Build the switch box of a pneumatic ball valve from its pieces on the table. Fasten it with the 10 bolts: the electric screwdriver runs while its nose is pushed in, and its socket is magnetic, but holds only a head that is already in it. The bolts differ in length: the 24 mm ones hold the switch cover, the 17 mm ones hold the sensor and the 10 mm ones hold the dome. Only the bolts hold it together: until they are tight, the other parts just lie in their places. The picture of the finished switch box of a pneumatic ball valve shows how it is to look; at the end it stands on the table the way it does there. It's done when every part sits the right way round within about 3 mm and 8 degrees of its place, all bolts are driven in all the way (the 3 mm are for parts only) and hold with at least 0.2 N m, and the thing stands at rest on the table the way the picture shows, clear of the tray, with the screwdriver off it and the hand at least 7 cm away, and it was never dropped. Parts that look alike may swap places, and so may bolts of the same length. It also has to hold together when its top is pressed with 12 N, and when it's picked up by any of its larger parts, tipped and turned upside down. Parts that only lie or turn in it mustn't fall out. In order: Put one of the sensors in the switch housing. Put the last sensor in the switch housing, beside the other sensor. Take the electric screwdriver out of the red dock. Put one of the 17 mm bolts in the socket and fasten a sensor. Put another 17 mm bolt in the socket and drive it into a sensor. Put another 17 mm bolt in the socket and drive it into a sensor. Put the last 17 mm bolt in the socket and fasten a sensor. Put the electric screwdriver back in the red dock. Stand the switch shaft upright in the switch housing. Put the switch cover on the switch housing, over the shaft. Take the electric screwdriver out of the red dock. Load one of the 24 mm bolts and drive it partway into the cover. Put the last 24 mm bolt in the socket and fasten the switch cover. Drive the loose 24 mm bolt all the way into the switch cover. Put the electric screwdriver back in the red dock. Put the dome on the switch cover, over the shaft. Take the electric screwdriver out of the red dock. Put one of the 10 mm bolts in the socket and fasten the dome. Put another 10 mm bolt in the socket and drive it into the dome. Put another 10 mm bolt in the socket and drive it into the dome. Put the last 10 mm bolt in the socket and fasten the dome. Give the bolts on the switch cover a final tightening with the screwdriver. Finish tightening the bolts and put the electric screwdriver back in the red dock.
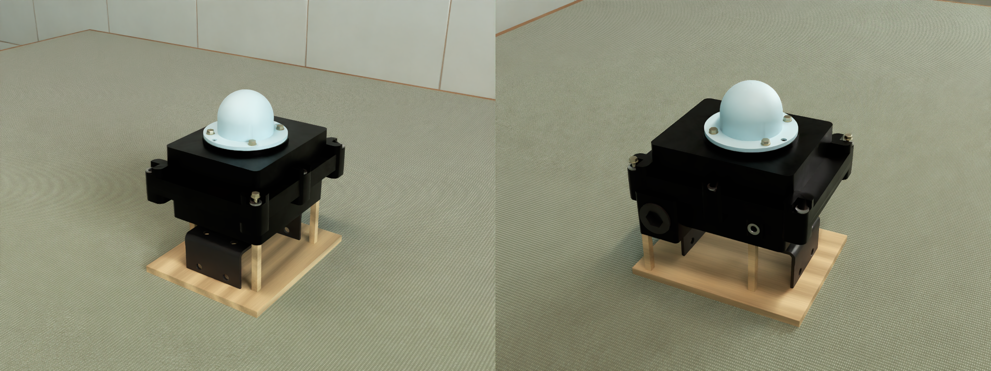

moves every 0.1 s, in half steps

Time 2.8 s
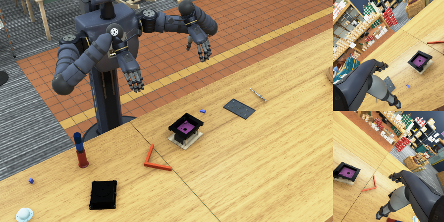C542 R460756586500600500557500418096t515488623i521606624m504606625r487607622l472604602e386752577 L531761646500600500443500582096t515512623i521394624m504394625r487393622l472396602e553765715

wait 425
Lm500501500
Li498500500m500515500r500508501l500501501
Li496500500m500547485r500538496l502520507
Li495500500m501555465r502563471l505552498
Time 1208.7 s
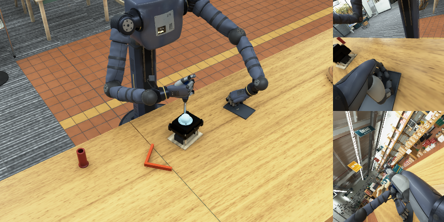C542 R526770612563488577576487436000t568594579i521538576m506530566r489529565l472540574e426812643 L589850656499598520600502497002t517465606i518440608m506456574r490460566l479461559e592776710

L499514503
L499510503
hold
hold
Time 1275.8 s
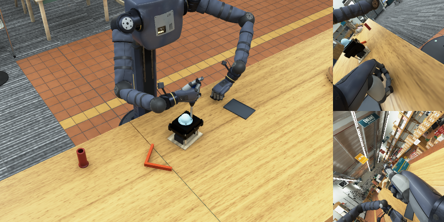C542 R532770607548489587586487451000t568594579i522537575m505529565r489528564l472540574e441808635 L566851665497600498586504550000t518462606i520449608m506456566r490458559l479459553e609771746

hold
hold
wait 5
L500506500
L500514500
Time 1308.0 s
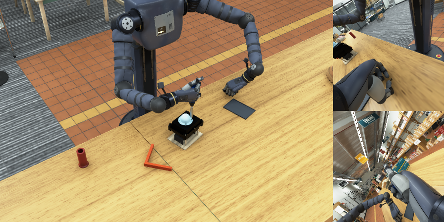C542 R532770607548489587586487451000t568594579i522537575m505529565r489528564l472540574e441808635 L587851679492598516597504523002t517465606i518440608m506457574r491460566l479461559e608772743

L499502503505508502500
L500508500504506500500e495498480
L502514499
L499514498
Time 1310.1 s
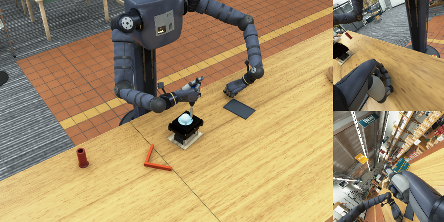C542 R532770607548489587586487451000t568594579i522537575m505529565r489528564l472540574e441808635 L587853678493598519598504519000t518461604i519446607m507456566r490459559l478459553e607772740

Lt499499501
Li500501500
hold
Lt500499500
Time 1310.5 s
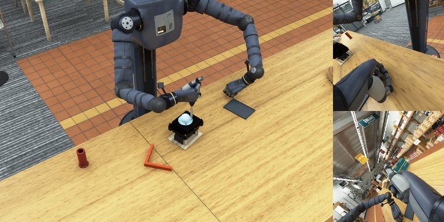C542 R532770607548489587586487451000t568594579i522537575m505529565r489528564l472540574e441808635 L587853679493598519598504519000t518460605i519446607m507456566r490458559l478459553e607772740

hold
L498502501
L499496503
L499488503
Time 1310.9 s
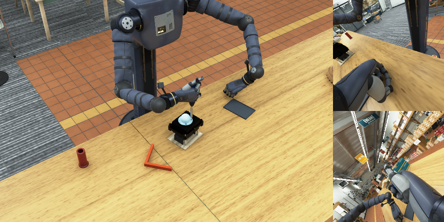C542 R532770607548489587586487451000t568594579i522537575m505529565r489528564l472540574e441808635 L587853679493598519598504519000t518460605i519446607m507456566r490458559l478459553e607772740

L501482502
L501482502t500498500i500502500
L498480501
L498480501i500502499
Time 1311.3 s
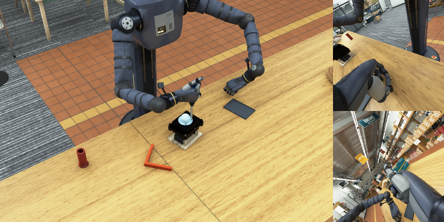C542 R532770607548489587586487451000t568594579i522537575m505529565r489528564l472540574e441808635 L587849679493598519598504519000t518460606i519446608m507456566r490458559l478459553e608771741

L500488500
Lt500497499
hold
hold
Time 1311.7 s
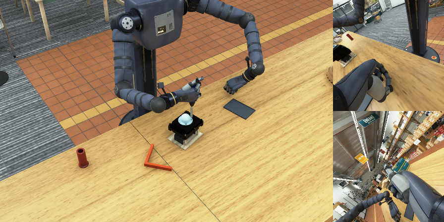C542 R532770607548489587586487451000t568594579i522537575m505529565r489528564l472540574e441808635 L587847679493598519598504519000t518459606i519446607m507456566r490458559l478459553e609770742

hold
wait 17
Lt500498498
hold
hold
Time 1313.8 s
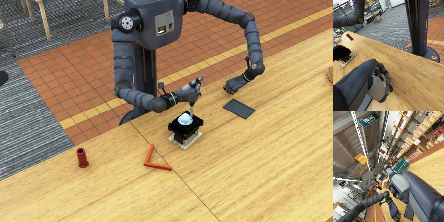C542 R532770607548489587586487451000t568594579i522537575m505529565r489528564l472540574e441808635 L587847679493598519598504519000t518459606i519446607m507456566r490458559l478459553e609770742

hold
hold
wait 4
Li500502500
hold
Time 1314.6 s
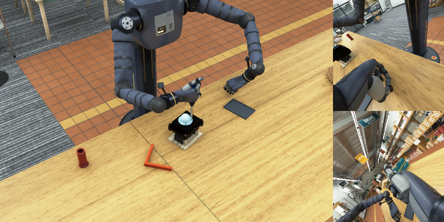C542 R532770607548489587586487451000t568594579i522537575m505529565r489528564l472540574e441808635 L587847679493598519598504519000t518459605i519446607m507456566r490458559l478459553e609770742

hold
hold
hold
hold
hold
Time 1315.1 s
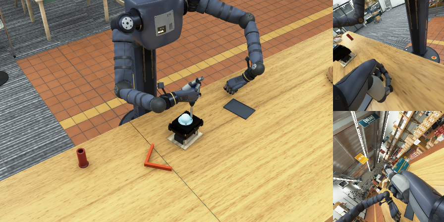C542 R532770607548489587586487451000t568594579i522537575m505529565r489528564l472540574e441808635 L587847679493598519598504519000t518459605i519447608m507456566r490458559l478459553e609770742

hold
hold
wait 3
Lt501497499
hold
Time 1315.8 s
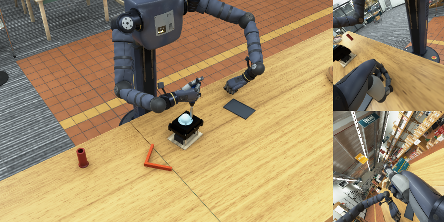C542 R532770607548489587586487451000t568594579i522537575m505529565r489528564l472540574e441808635 L587847679493598519598504519000t518459606i519446608m507456566r490458559l478459553e609770742

hold
hold
Li500502499
hold
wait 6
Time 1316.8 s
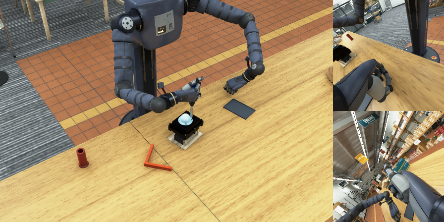C542 R532770607548489587586487451000t568594579i522537575m505529565r489528564l472540574e441808635 L587847679493598519598504519000t518459606i519446608m507456566r490458559l478459553e609770742

L500496500
R498494501 L500482500500496500500
R499490503 L498470496499490498500
R501488502 L497468493498478496500
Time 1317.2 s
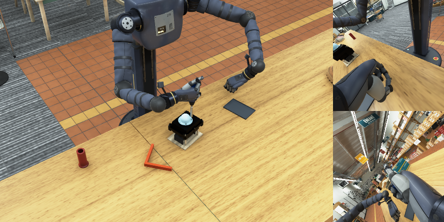C542 R532769607548489587586487451000t568594579i522537575m505529565r489528564l472540574e441807635 L586843678493598518597503524000t518459606i519446608m507456566r490458559l478459553e609768743

R501488502 L494470487498470496500
R500488500 L494472483496466497500e509478529
R500488500 L493476481496464495500
R501488502 L492480479497462495500
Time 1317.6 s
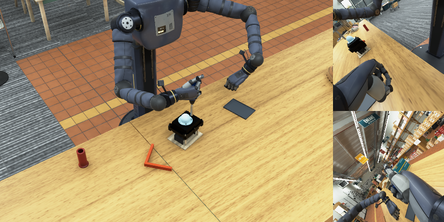C542 R532767607548489587586488451000t568594579i522537575m505529565r489528564l472540574e441807634 L585838674492599514587500549000t518459606i519446608m507456566r490458559l478459553e611764749

R504488505500500500500 L493482477497462495500
R509488505 L493486477496462495500
R512486506502502499500 L492488477496464495500
R512486506 L494488478496464495500
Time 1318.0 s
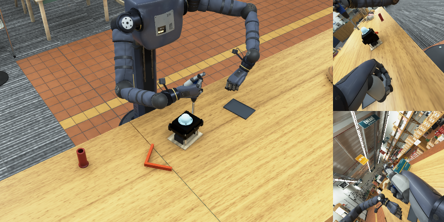C542 R534764608549487586586488450000t568594579i522537575m505529565r489528564l472540574e442806634 L584835669492599510570499571000t518459606i519446608m507456566r490458559l478459553e612762753

R511486508502500499500 L495488476497464495500e503480507
R511486508 L495488476497462495500
R512486506501502497500 L493488477496462495500
R512488506 L492490477496464495500
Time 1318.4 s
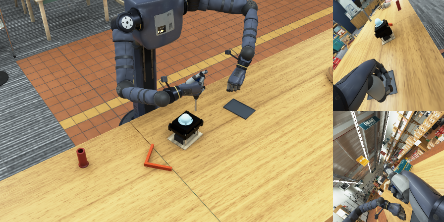C542 R536762609549485586585487449000t568594579i522537575m505529565r489528564l472540574e444806635 L583832663494600505547498588000t518459606i519446608m507456566r490458559l478459553e613758754

R514488507502502499500 L492490477497464493500
R517490508504502498500 L492492479497462495500
R519492508504502498500 L492492479497462495500
R522492509504502498500 L492492479497462495500
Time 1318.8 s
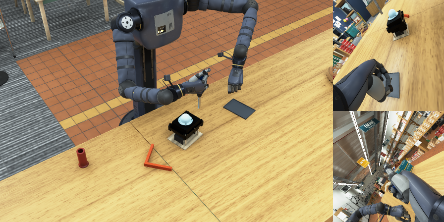C542 R540760610550482585584488448000t568594579i522537575m505529565r489528564l472540574e446807635 L581831658497600502521498598000t518459606i519446608m507456566r490458559l478459553e613756752

R523490511504502498500 L492492479497464495500
R524490513504502498500 L492492479496464497500e497510484
R524492513 L493492477495468504500
R521494512502502499500 L497490475493478519500
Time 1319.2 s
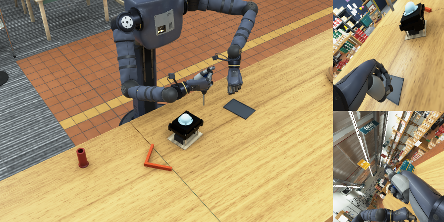C542 R546758613550479584584488447000t568594579i522537575m505529565r489528564l472540574e450807637 L579829653495600499497501600000t518459606i519446608m507456566r490458559l478459553e612758749

R522496509504502498500 L500492476494486529500
R523498511504502498500 L499494478494488534500
R523498511503502496500 L497496479493490537500
R523498511503502496500 L499498478493490537500
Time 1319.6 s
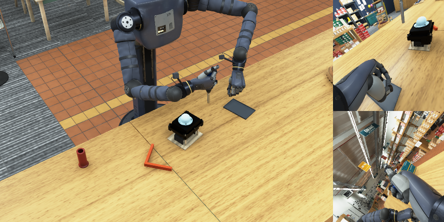C542 R551758615551475582583487445000t568594579i522537575m505529565r489528564l472540574e453808639 L578828648470595493488504599000t518459606i519446608m507456566r490458559l478459553e612760749

R522498514504502498500 L500498478492488535500
R524498513504502498500 L498498477492488535500
R523498511504502498500 L496498478492490535500
R520500510504502498500e507504501 L494498478492490535500
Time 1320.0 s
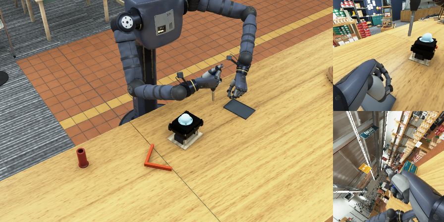C542 R556758617552471581582488443000t568594579i522537575m505529565r489528564l472540574e457809641 L577827642447583484478505597000t518459606i519446608m507456566r490458559l478459553e611764749

R519502511e501504497 L492498479492488535500
R519504511502502499500e501500497 L492496477493488537500
R519504511504502498500e501500502 L493496477493490537500
R517506512e501500502 L492496479492490535500
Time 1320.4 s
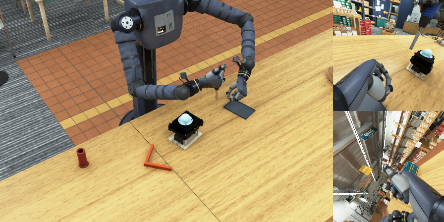C542 R560759620552469579581489442000t568594579i522537575m505529565r489528564l472540574e458810641 L575825637429565475469503595000t518459606i519446608m507456566r490458559l478459553e608774749

R517508512502502499500e501500502 L490496478492488535500t500497498
R518506509e503500501 L490498478492488535500
R515506508502500499500e504500500 L489498476492490535500
R510506506502500499500 L489498476493490537500
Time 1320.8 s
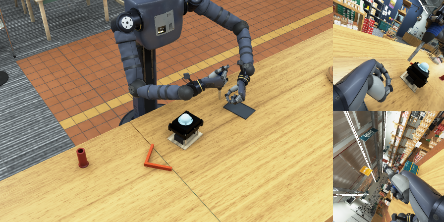C542 R564760622552467579581489442000t568594579i522537575m505529565r489528564l472540574e459810641 L572824631417543465461499592000t518459606i519446608m507456566r490458559l478459553e603786748

R504506505 L487496477493488537500
R502506504 L483496477494488534500
R500506504 L482492475494490534500
R500508504500500500500 L480492476492490535500
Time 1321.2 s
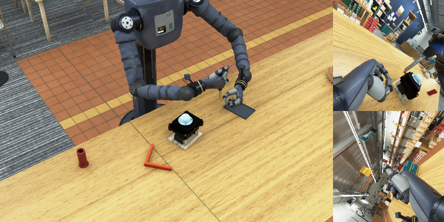C542 R564762622552466578580489441000t568594579i522537575m505529565r489528564l472540574e459811642 L569822625411518457455492589000t518459606i519446608m507456566r490458559l478459553e596796746

R502508504 L479492479492488535500e452552492
R504506503 L481492483494490529500e454548495
R504504503 L480488485495494522500
L477484484497496512500
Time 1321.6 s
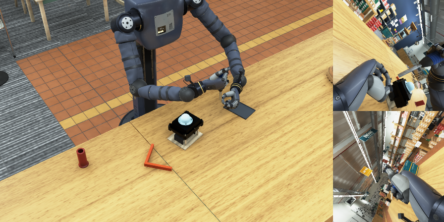C542 R565764623552466578580489441000t568594579i522537575m505529565r489528564l472540574e459811644 L564819621413498451452487587000t518459606i519446608m507456566r490458559l478459553e587806744

L479484483
L487490491
L496496497
hold
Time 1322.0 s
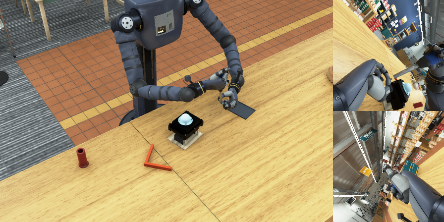C542 R565764623552466578580489441000t568594579i522537575m505529565r489528564l472540574e460811644 L562817619413498451451487586000t518459606i519446608m507456566r490458559l478459553e586806743

hold
hold
R498498501
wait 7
Li501503499
hold
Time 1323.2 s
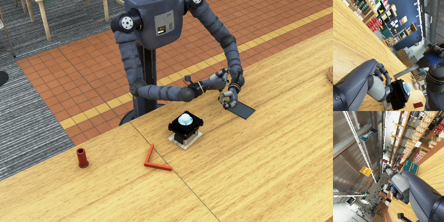C542 R565764623552466578580489441000t568594579i522537575m505529565r489528564l472540574e459811644 L562817619413498451451487586000t518459606i519447608m507456566r490458559l478459553e586806743

hold
hold
L501494502499498498500
L502492504499494498500
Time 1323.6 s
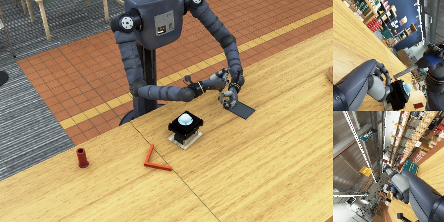C542 R565764623552466578580489441000t568594579i522537575m505529565r489528564l472540574e459811644 L563817619414498450450487586000t518459606i520447608m507456566r490458559l478459553e586806743

L502492504499492498500
L501492502500494500500
L500494500500496500500
hold
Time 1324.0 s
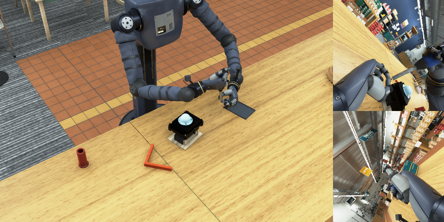C542 R565764623552466578580489441000t568594579i522537575m505529565r489528564l472540574e459811644 L563815620416499446447488584000t518459606i520447608m507456566r490458559l478459553e587805745

hold
Lt501498499
hold
Li500503498
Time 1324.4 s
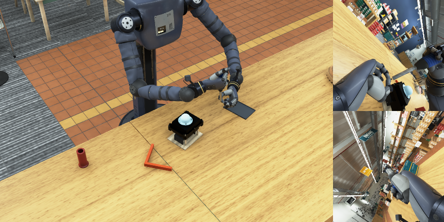C542 R565764623552466578580489441000t568594579i522537575m505529565r489528564l472540574e459811644 L563816620416499446447488584000t518459606i520447608m507456566r490458559l478459553e587806745

hold
hold
hold
hold
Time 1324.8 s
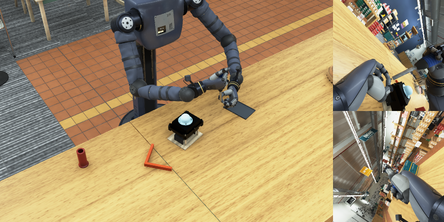C542 R565764623552466578580489441000t568594579i522537575m505529565r489528564l472540574e459811644 L563816620416499446447488584000t518459606i519447608m507456566r490458559l478459553e587806745

hold
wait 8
L500500500499500503500
L500502500499500507500
L498502501497498512500
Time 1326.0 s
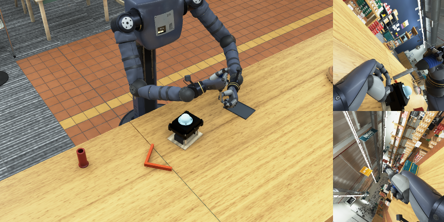C542 R565764623552466578580489441000t568594579i522537575m505529565r489528564l472540574e459811644 L563816619416495446447486584000t518459606i519447608m507456566r490458559l478459553e586806745

L498502501497498517500
L496504502497498517500
L498502501497498517500
L498502501499498516500e471522498
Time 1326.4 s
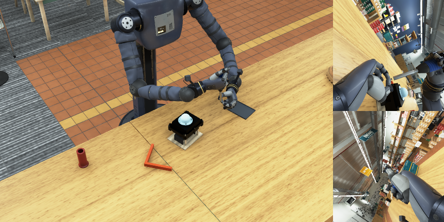C542 R565764623552466578580489441000t568594579i522537575m505529565r489528564l472540574e459811644 L563816620418484445448481583000t518459606i519447608m507456566r490458559l478459553e581811745

L498500501498498514500
L498500501499498512500
L498500501
hold
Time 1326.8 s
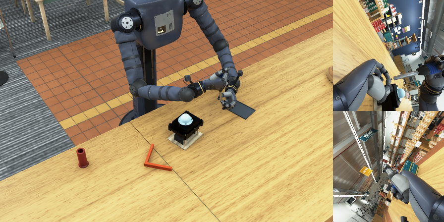C542 R565764623552466578580489441000t568594579i522537575m505529565r489528564l472540574e459811644 L563816620420478444448478583000t518459606i519447608m507456566r490458559l478459553e577814745

hold
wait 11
L498494501
L497490499
L497492499
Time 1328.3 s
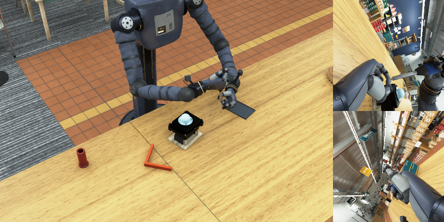C542 R565764623552466578580489441000t568594579i522537575m505529565r489528564l472540574e459811644 L562815619420478444448478583000t518459606i519447608m507456566r490458559l478459553e577813745

hold
hold
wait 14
L499498498
L499498498501506502500
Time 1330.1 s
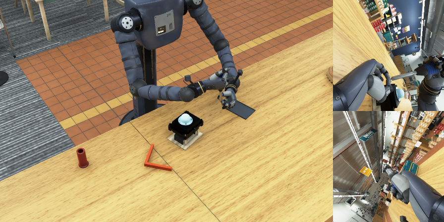C542 R565764623552466578580489441000t568594579i522537575m505529565r489528564l472540574e459811644 L562814619420478444448478583000t518459606i519447608m507456566r490458559l478459553e577813745

L499498498502516504500
L502498499502520504500
L502498499502522504500
L500500500502522504500
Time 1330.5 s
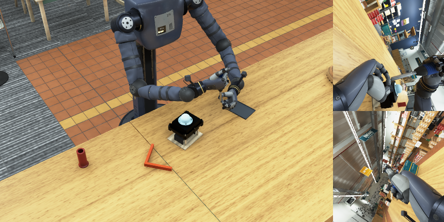C542 R565764623552466578580489441000t568594579i522537575m505529565r489528564l472540574e459811644 L562814619414476455461476589000t518459606i519447608m507456566r490458559l478459553e580810740

L500498500503522505500
L500498500504522505500e498490468
L499498498504522503500
L499500498501514502500
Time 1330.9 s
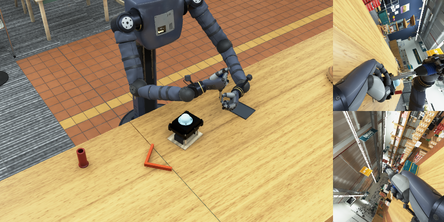C542 R565764623552466578580489441000t568594579i522537575m505529565r489528564l472540574e459811644 L562814620408474469477473593000t518459606i519447608m507456566r490458559l478459553e580808733

L500500500501506502500
hold
R499498503499500498500
hold
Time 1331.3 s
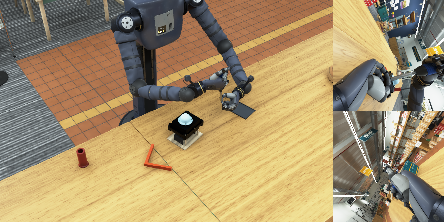C542 R565764623552466578580489441000t568594579i522537575m505529565r489528564l472540574e460811644 L562814620408473472479472594000t518459606i519447608m507456566r490458559l478459553e580807732

R500498500
hold
Lt500497498
L498500501
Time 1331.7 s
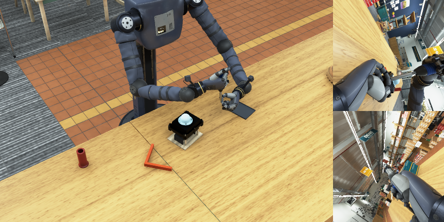C542 R565764622552466578580489441000t568594579i522537575m505529565r489528564l472540574e460811644 L562814620408473472479472594000t518459606i519447608m507456566r490458559l478459553e580807732

L498502501t500496498m500500499r500499499l500500499
L498506501
L499508503
Lm500500499r500500499
